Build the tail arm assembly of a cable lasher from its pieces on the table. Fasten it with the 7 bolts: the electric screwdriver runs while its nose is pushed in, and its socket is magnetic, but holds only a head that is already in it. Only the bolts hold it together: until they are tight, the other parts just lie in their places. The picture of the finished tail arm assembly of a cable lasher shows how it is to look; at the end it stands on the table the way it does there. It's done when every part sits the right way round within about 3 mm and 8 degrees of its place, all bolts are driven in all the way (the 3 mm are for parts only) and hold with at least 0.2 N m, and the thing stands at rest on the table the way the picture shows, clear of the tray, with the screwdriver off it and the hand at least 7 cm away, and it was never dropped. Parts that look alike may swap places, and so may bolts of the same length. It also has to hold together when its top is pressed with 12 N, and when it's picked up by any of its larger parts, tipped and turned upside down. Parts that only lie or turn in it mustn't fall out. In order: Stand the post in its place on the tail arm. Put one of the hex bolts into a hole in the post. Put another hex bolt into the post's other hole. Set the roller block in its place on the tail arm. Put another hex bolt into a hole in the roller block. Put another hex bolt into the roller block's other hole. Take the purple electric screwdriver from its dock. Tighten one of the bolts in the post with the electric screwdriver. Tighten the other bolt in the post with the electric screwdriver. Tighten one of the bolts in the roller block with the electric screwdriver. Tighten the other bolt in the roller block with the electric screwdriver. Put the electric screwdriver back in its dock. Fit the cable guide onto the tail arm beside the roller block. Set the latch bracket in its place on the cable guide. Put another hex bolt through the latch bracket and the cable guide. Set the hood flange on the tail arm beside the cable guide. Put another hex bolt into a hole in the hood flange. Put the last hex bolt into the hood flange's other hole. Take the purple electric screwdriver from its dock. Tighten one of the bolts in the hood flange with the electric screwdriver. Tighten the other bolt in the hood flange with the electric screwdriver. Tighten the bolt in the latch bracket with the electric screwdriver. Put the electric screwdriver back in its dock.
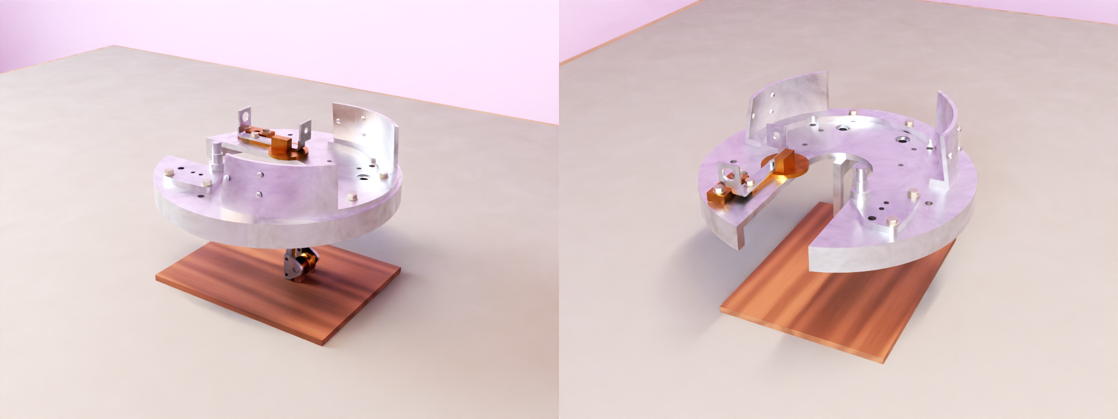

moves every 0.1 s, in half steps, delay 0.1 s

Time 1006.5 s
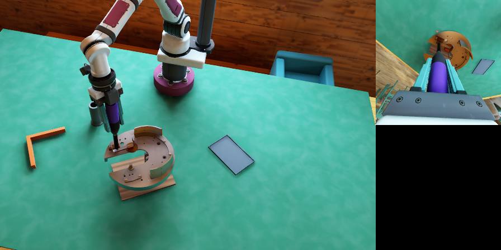C551 R461702413512598483576502565035

R501506502
hold
R500506500
hold
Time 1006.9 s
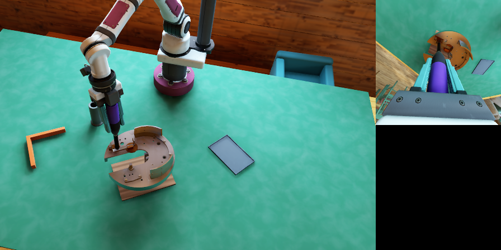C551 R462702413513598483576501565035

R499504498
R499506498
hold
hold
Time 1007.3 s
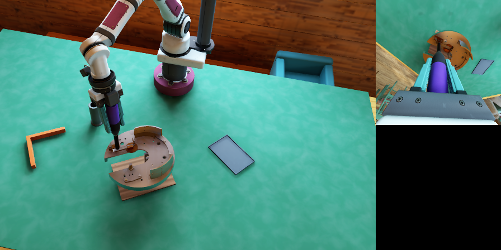C551 R462703413513598484576501565035

hold
R499506498
hold
R500506500
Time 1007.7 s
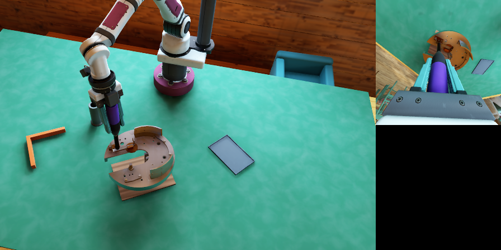C551 R462703413513598484576501565035

hold
hold
hold
hold
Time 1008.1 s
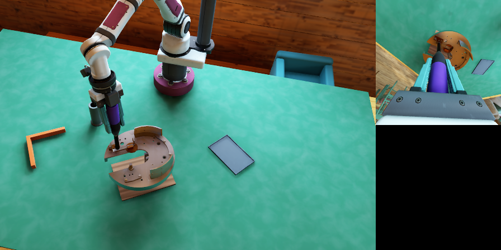C551 R462703413512598483576501565035

hold
hold
hold
hold
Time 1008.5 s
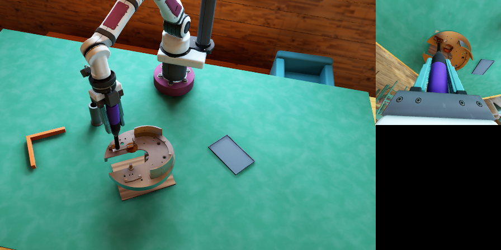C551 R462703413512598483576501565035

hold
hold
R499506498
hold
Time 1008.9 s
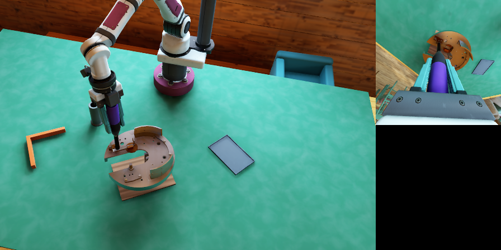C551 R462703413512598483576501565035

hold
R499506498
hold
hold
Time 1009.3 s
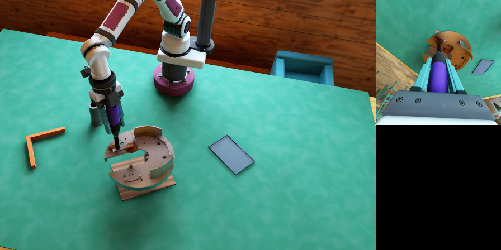C551 R462704413513598483576501565035

hold
R499506498
hold
hold
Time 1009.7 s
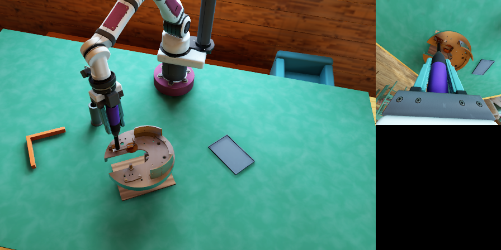C551 R462704413513598484576501565035

hold
R499506498
hold
hold
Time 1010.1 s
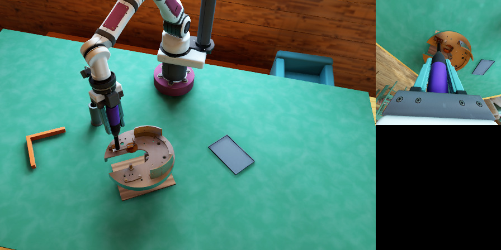C551 R462704413513598484576501565035

R499506498
hold
hold
hold
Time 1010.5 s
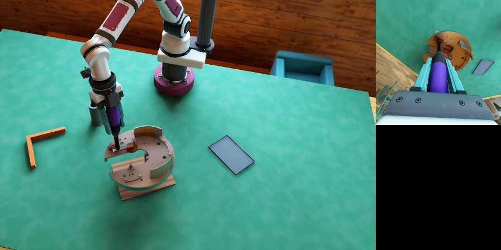C551 R462704413513598484576501565035

R499506498
hold
hold
hold
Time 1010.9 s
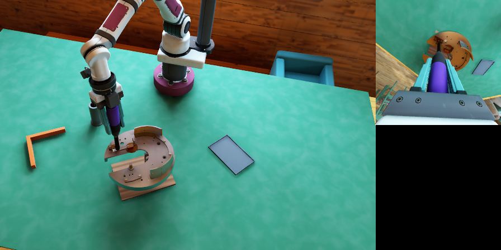C551 R462704413513598484576501565035

hold
R499506498
hold
hold
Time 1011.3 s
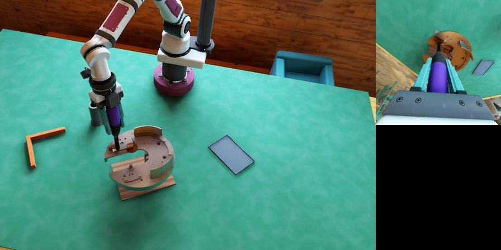C551 R462705413513598484576501565035

hold
hold
hold
hold
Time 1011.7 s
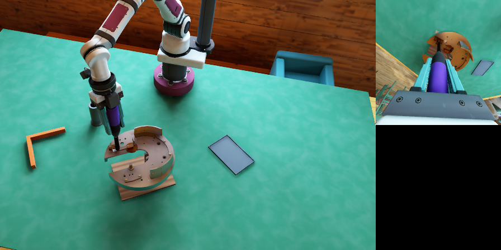C551 R462705413513598484576501565035

R499506498
hold
hold
hold
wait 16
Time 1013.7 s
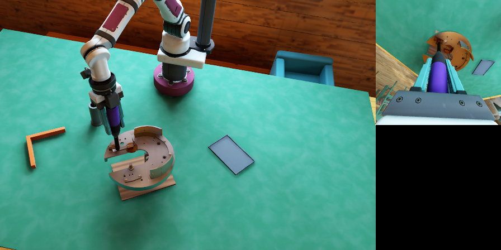C551 R462705413513598484576501565035

hold
hold
hold
hold
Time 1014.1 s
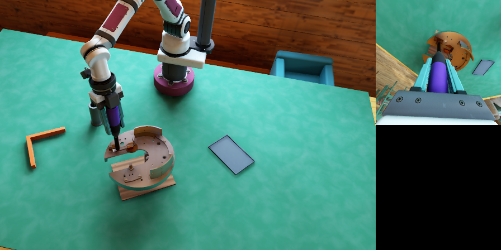C551 R462705413513598484576501565035

hold
hold
hold
hold
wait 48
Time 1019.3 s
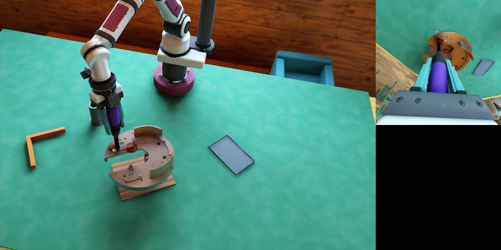C551 R462705413513598484576501565035

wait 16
R500502500
R500494500
R500484497
R503472493500500500500
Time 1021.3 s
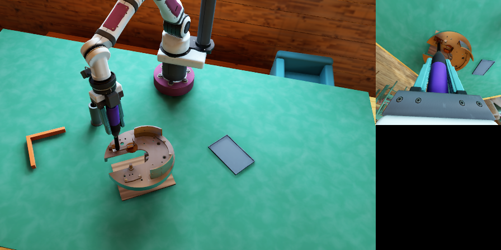C551 R462704413512598483576501565035

R506460488
R510468486
R511480485
hold
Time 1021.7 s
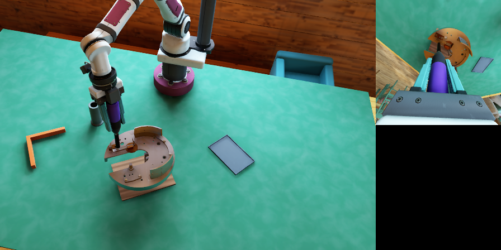C551 R463697410512598483576501565035

hold
R500498500
hold
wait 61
R498490504
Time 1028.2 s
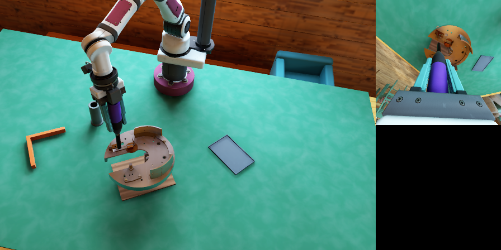C551 R464697410512598483576501565035

R492478513500498500500
R481472528500492500500
R467474550502488499500
R456482569502484499500
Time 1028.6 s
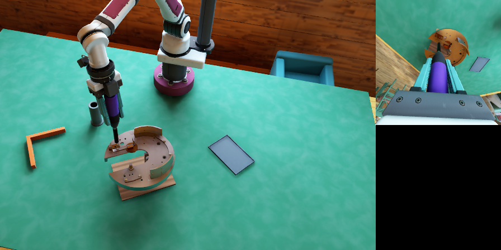C551 R460692416513598484573501569035

R448490582500480500500
R447498592501476502500
R448502596503474500500
R449504598503474500500
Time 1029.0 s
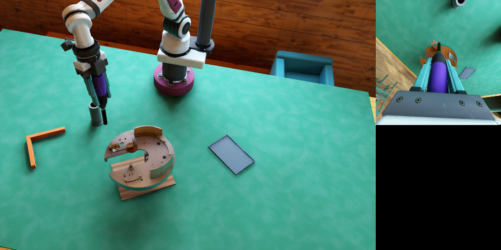C551 R449692434516598485560502580035

R449502598503474500500
R452504598503472500500
R455510599503472500500
R462530584503474500500
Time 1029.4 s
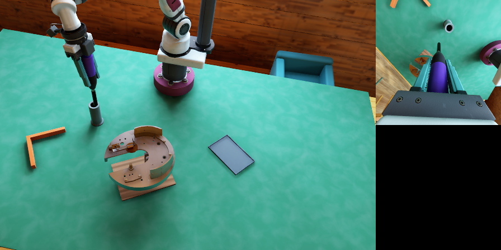C551 R438693455518598489544502590035

R474560560503482500500
R484586536503488500500
R492600516
R498596504
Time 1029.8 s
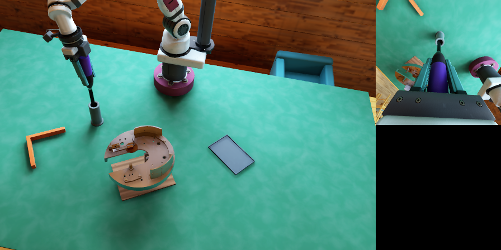C551 R434707464520598492535501594034

R500580500
R500560500
R500542500
R500524500
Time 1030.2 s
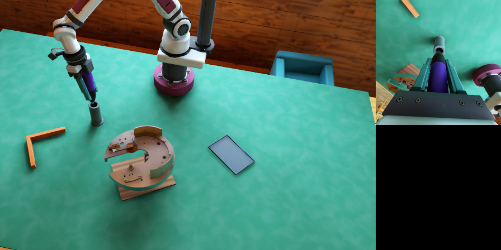C551 R434724464519598492535501594035

R501510502
hold
hold
hold
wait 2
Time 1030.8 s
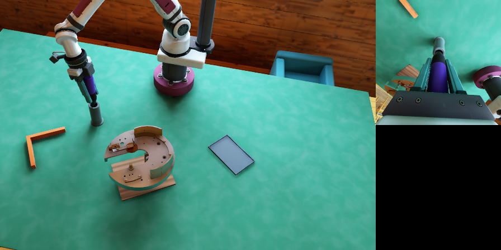C551 R434726464519598492535501594035

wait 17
R499500498
hold
R500504500
R500510500
R498510501
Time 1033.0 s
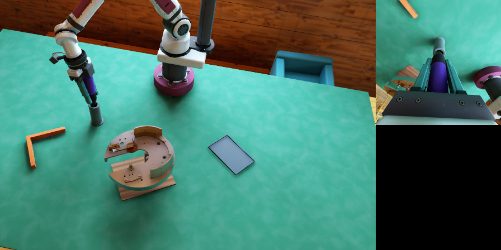C551 R434727464519598492535501594035

R498508501
R500506500
R500506500
hold
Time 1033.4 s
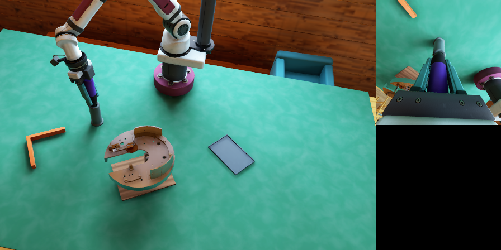C551 R434729464519598492535501594035

R497502500498500501525
R497502500
hold
hold
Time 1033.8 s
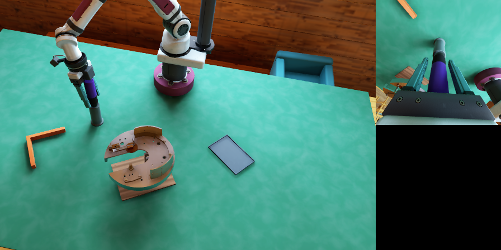C551 R434729464519598491535501594060

R500498500
R498484501
R494468502
R491450504
